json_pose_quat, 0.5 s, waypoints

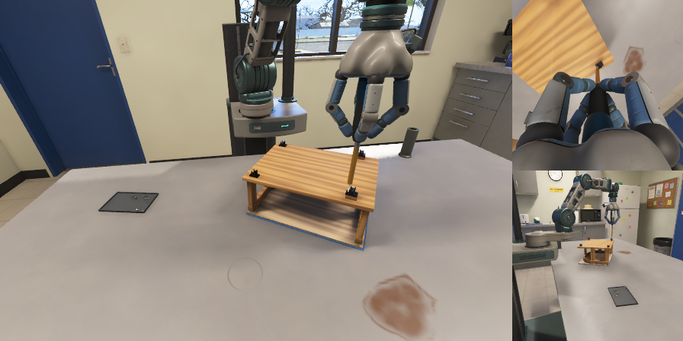R 645 116 290, 0 0 -100, 92 -38 0, 18, tips 0 -18 155, 19 0 155, 0 18 155, -19 0 155. Base. Camera 1024 -125 448, -86 10 -51, 14 99 -4
{"arm": {"position": [0.645, 0.116, 0.290], "rotation": [0.001, 0.832, 0.555, 0.000], "gripper": 0.018, "thumb": [0.000, -0.018, 0.155], "index": [0.019, 0.000, 0.155], "middle": [0.000, 0.018, 0.155], "ring": [-0.019, 0.000, 0.155]}, "base": [0.000, 0.000, 0.000]}

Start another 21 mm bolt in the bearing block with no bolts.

{"arm": {"position": [0.644, 0.116, 0.283], "rotation": [0.001, 0.832, 0.555, 0.001], "gripper": 0.002, "thumb": [0.000, 0.002, 0.143], "index": [-0.014, 0.000, 0.133], "middle": [0.000, -0.014, 0.132], "ring": [0.015, 0.000, 0.130]}}
